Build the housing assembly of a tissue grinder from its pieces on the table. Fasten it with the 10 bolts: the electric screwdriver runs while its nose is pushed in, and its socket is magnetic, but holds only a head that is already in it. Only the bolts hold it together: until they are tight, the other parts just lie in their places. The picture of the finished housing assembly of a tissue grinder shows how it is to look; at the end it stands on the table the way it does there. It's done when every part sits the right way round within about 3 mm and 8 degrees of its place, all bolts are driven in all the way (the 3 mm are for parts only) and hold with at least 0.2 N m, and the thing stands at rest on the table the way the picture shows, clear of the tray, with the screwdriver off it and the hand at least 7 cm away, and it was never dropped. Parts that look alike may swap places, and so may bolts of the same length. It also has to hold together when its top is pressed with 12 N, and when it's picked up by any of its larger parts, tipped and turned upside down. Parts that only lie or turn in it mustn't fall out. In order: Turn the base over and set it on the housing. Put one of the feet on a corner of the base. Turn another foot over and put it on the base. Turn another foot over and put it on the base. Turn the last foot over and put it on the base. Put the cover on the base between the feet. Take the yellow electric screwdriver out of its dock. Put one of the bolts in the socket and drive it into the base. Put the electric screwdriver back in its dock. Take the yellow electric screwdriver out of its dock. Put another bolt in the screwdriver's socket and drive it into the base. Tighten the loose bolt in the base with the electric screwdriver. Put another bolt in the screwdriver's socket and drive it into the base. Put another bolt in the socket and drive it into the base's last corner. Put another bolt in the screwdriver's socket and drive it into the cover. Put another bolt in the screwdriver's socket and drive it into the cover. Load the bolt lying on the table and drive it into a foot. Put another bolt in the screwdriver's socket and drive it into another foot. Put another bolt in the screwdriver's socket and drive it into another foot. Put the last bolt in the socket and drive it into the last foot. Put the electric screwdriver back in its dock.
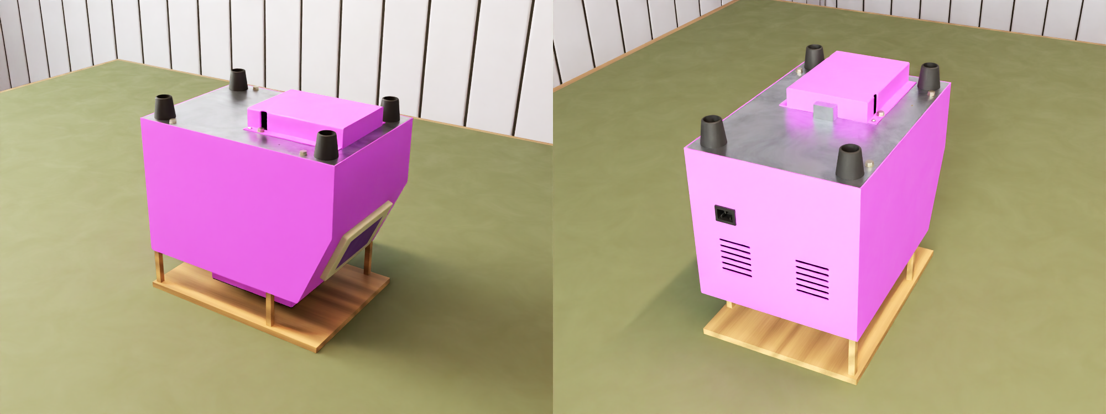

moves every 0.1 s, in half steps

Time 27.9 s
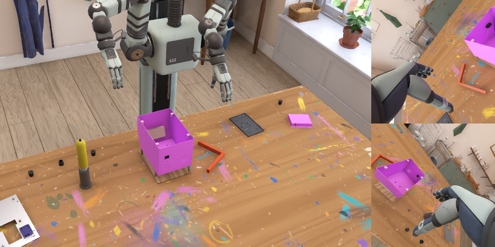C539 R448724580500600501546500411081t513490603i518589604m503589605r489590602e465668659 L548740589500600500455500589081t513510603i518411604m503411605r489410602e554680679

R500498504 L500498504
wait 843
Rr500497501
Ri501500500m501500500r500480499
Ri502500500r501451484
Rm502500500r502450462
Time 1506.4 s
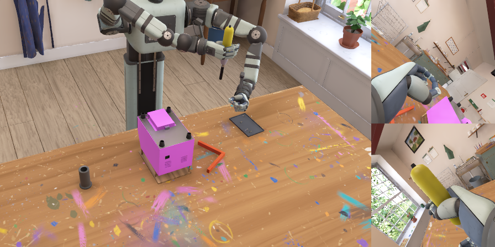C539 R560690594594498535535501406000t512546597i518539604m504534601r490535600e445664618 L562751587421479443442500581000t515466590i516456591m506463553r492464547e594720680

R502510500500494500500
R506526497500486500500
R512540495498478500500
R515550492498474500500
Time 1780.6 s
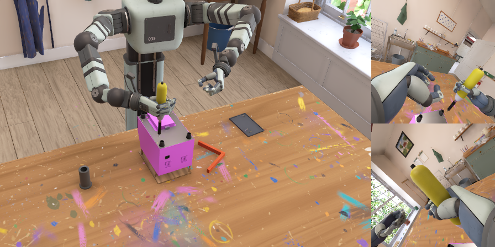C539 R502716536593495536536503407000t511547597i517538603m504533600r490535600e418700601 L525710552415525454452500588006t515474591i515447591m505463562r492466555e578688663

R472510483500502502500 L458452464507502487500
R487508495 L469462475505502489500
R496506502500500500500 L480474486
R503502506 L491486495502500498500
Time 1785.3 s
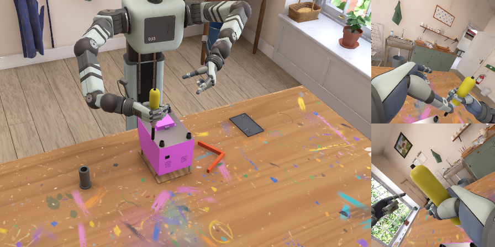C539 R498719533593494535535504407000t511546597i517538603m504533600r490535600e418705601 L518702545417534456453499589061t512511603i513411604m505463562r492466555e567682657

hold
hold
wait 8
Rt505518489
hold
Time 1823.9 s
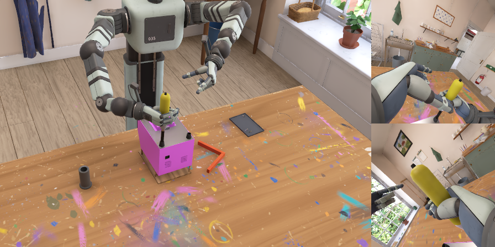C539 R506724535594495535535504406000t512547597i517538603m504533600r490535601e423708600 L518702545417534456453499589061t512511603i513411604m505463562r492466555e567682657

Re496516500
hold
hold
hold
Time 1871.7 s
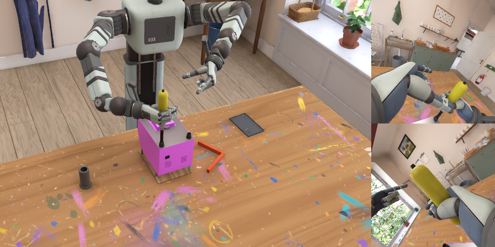C539 R505723537593494535535499406000t512547597i518538603m504533601r491536601e420708600 L518702545417534456453499589061t512511603i513411604m505463562r492466555e567683657

hold
hold
hold
hold
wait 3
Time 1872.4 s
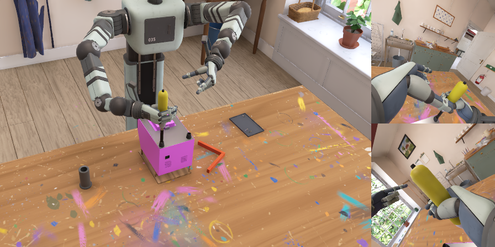C539 R505723537593494535535499406000t512547597i518538603m504533601r491536601e420708600 L518702545417534456453499589061t512511603i513411604m505463562r492466555e567683657

hold
hold
hold
hold
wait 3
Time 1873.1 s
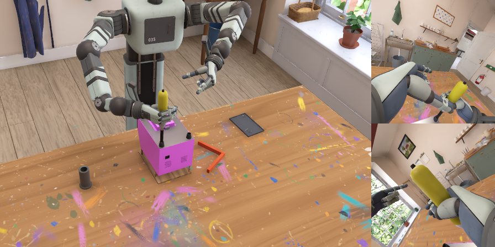C539 R505723537593494535535499406000t512547597i518538603m504533601r491536601e420708600 L518702545417534456453499589061t512511603i513411604m505463562r492466555e567683657

hold
hold
hold
hold
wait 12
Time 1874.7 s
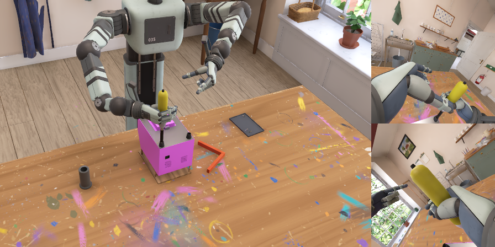C539 R505723537593494535535499406000t512547597i518538603m504533601r491536601e420708600 L518702545417534456453499589061t512511603i513411604m505463562r492466555e567683657

hold
hold
hold
hold
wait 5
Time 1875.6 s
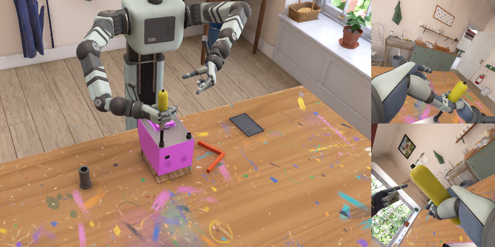C539 R505723537593494535535499406000t512547597i518538603m504533601r491536601e420708600 L518702545417534456453499589061t512511603i513411604m505463562r492466555e567683657

hold
hold
hold
hold
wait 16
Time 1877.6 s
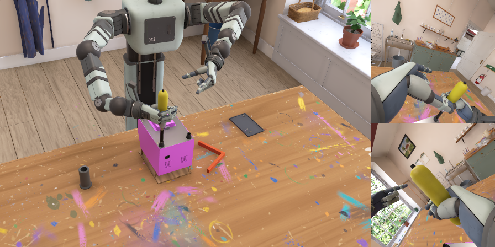C539 R505723537593494535535499406000t512547597i518538603m504533601r491536601e420708600 L518702545417534456453499589061t512511603i513411604m505463562r492466555e567683657

hold
R501498506
hold
hold
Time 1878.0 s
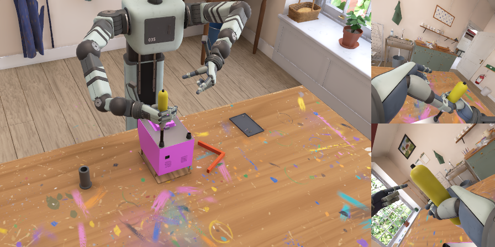C539 R505723537593494535535499406000t512547597i517538603m504533601r491536601e420708600 L518702545417534456453499589061t512511603i513411604m505463562r492466555e567683657

R500498504
R502500502
R502498502
R502496502
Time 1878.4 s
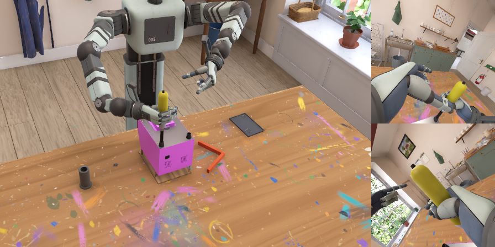C539 R505724537593494535535499406000t512547597i518538603m504533601r491536601e420708600 L518702545417534456453499589061t512511603i513411604m505463562r492466555e567683657

R502498502
R501498506
hold
R499494508
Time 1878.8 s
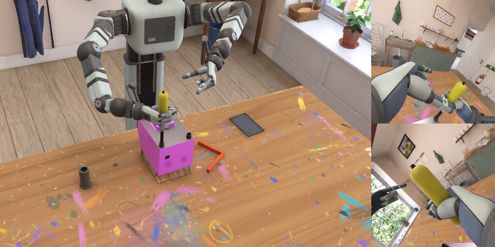C539 R505724537593494535535499406000t512547597i518538603m504533601r491536601e420709600 L518702545417534456454499589061t512511603i513411604m505463562r492466555e567683657

R499496510
R499498510
hold
R500498504
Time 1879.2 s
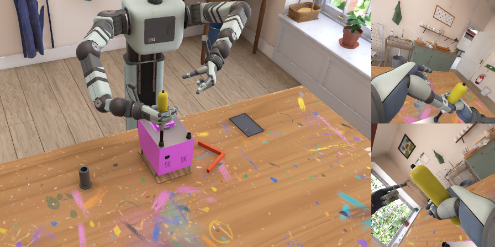C539 R505724537593494535535499406000t512547597i518538603m504533601r491536601e420708600 L518702545417534456453499589061t512511603i513411604m505463562r492466555e567683657

R502498502r500499499
R504498502
R502498502
R502498502
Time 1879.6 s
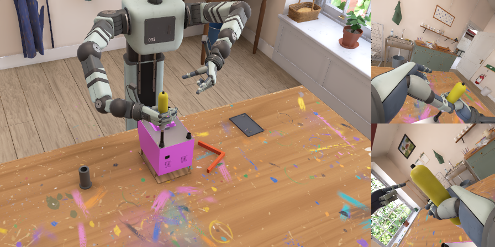C539 R505725537593494535535499406000t512547597i518538603m504533601r491536600e420709600 L518702545417534456453499589061t512511603i513411604m505463562r492466555e567683657

hold
hold
R501500508
R499498508
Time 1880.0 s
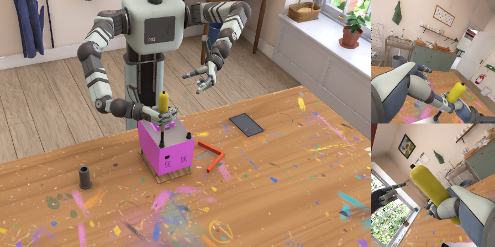C539 R505725537593494535535498406000t512547597i518538603m504533601r491536600e421709600 L518702545417534456453499589061t512511603i513411604m505463562r492466555e567683657

R499498508
R499498508r500499500
hold
hold
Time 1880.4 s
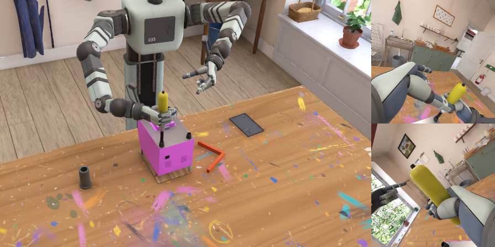C539 R505725537593494535535499406000t512547597i518538603m504533601r490536601e420708600 L518702545417534456453499589061t512511603i513411604m505463562r492466555e567683657

R502496504r500498499
R502496502
R502496500
R502498500r501498499
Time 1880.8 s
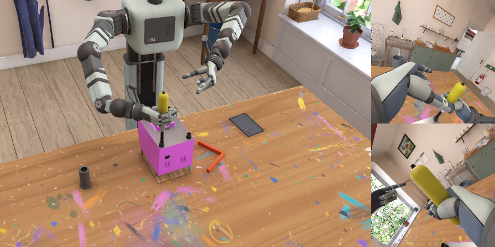C539 R505725536593494535535499406000t512547597i518538603m504533601r490536601e421709600 L518702545417534456453499589061t512511603i513411604m505463562r492466555e567683657

hold
R501498508
R499498508r500499500
hold
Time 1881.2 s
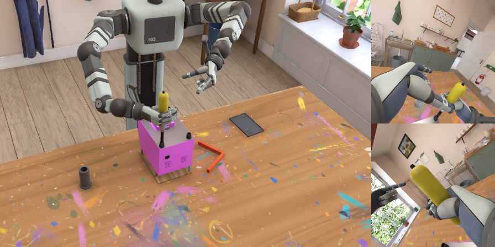C539 R505725537593494535535498406000t512547597i518538603m504533600r490536601e421709600 L518702545417534456453499589061t512511603i513411604m505463562r492466555e567683657

hold
Rr501498499
Rr501497498
hold
Rr500499499
hold
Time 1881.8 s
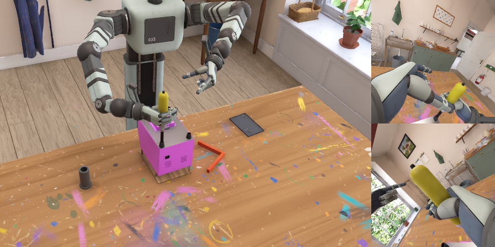C539 R505725537593494535535498406000t512547597i518538603m504533601r491536600e421709600 L518702545417534456453499589061t512511603i513411604m505463562r492466555e567683657

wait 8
Rt505517489r500499500
Rr500500501
Rr500499500
hold
Rt505517490r501497498
hold
Rr500498499
Rr499500500
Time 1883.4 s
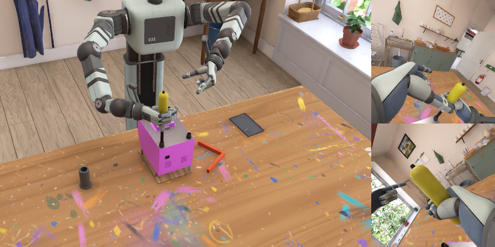C539 R505725537593494535535499406000t511547597i518538603m504533600r491536600e421709600 L518702545417534456453499589061t512511603i513411604m505463562r492466555e567683657

hold
Rr501499500
Rr501498499
hold
hold
Rr500499500
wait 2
Rr501498499
hold
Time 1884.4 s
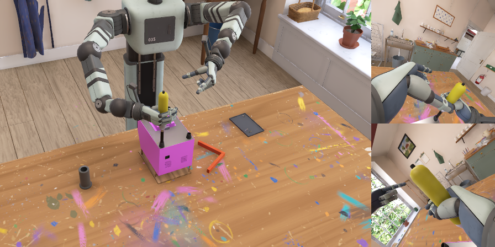C539 R505725537593494535535499406000t511547597i518538603m504533600r491536601e421709600 L518702545417534456453499589061t512511603i513411604m505463562r492466555e567683657

hold
Rr500499499
hold
Ri498483490
hold
Rt505517489
Ri498484491
hold
Rr500500501
hold
Rr500499500
Rr500497498
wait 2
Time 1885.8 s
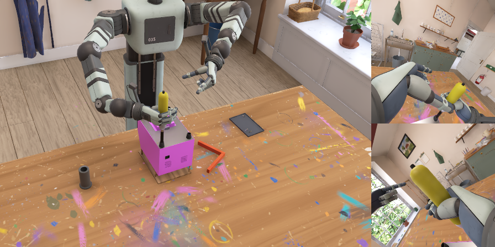C539 R505725537593494535535499406000t511547597i517538603m504533600r490536600e421709600 L518702545417534456453499589061t512511603i513411604m505463562r492466555e567683657

Ri498483490r501498500
hold
hold
hold
Ri498484491
hold
hold
hold
Ri498483490
Rt504516490
hold
Ri498484491
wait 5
Rr501497498
hold
Rr500498499
Rr499500500
Ri498483490
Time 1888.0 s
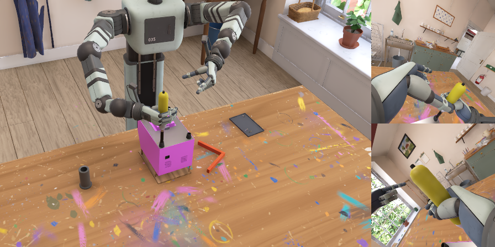C539 R505725537593494535535499406000t511547597i517538603m504533600r491535600e421709600 L518702545417534456453499589061t512511603i513411604m505463562r492466555e567683657

Rr501498499
Rr501497499
Ri498484491
Rr500498499
hold
Ri498483490
Rr501498499
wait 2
Rr500499500
hold
Rr500499499
Ri498484491r501497499
hold
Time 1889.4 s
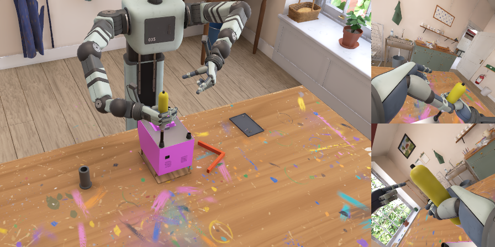C539 R505725537593494535535499406000t511547597i517538603m504533600r491536601e421709600 L518702545417534456453499589061t512511603i513411604m505463562r492466555e567683657

Rr500498499
Ri498483490
hold
Rr501498499
hold
hold
Rr500499500
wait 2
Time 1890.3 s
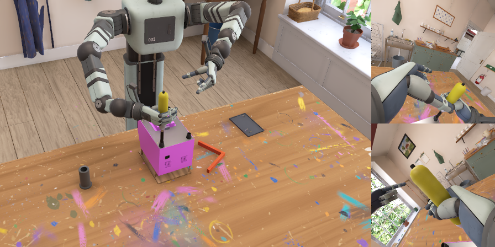C539 R505725537593494535535499406000t511547597i517537603m504533600r490536601e421709600 L518702545417534456453499589061t512511603i513411604m505463562r492466555e567683657

Rr501497499
hold
hold
Rr500498499
hold
hold
Ri498484491r501497499
hold
hold
Ri498483490r500498498
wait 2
Rr500499500
Rt505517490i498485491
hold
R498496504
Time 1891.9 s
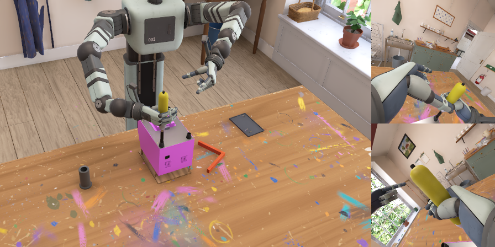C539 R505725537593494535535499406000t511547597i517537602m504533600r490536601e421709600 L518702545417534456453499589061t512511603i513411604m505463562r492466555e567683657

hold
R501494506i498486492
R501494508
hold
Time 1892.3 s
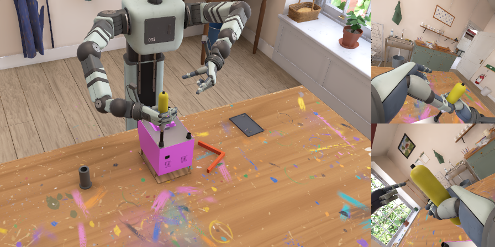C539 R505725537593494535535499406000t511547597i517537602m504533600r490536601e420709600 L518702545417534456454499589061t512511603i513411604m505463562r492466555e567683657

hold
R501494508
hold
hold
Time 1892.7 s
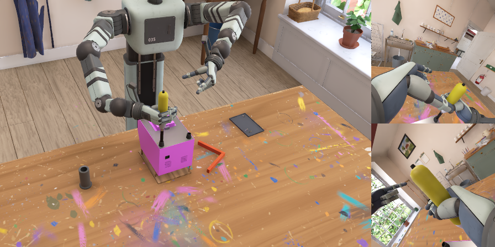C539 R505725538593494535535499406000t511547597i517537602m504533600r490536601e420708600 L518702545417534456454499589061t512511603i513411604m505463562r492466555e567683657

hold
hold
hold
hold
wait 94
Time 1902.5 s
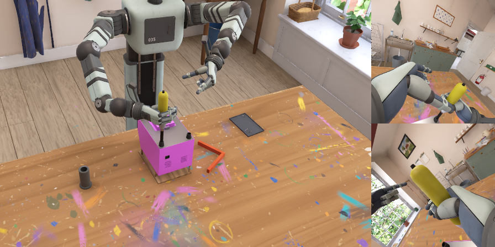C539 R505725537593494535535499406000t511547597i517537602m504533600r490536601e420708600 L518702545417534456453499589061t512511603i513411604m505463562r492466555e567683657

R499496506
hold
R500498504
hold
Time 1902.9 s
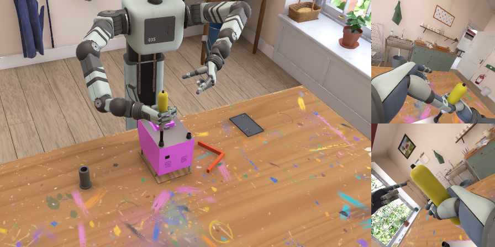C539 R505725538593494535535499406000t511547597i517537602m504533600r490536601e420708600 L518702545417534456453499589061t512511603i513411604m505463562r492466555e567683657

R502498502
R502498502
R502498502
hold
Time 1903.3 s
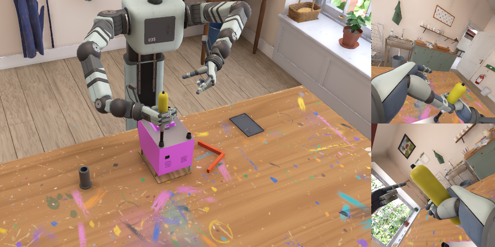C539 R505725537593494535535499406000t512547597i517537602m504533600r490536601e420709600 L518702545417534456453499589061t512511603i513411604m505463562r492466555e567683657

R501498506
R501498508
R499498508
R499498508
